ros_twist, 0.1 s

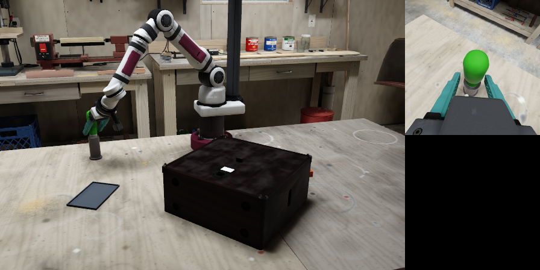R 5 -457 114, -61 -36 -71, -50 87 0, 48. Camera 1333 -389 553, -91 24 -34, 26 97 0

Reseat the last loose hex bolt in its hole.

twist: {linear: {x: 0.063, y: 0.047, z: 0.052}, angular: {x: 0.00, y: 0.00, z: 0.00}}
gripper: {position: 0.048}
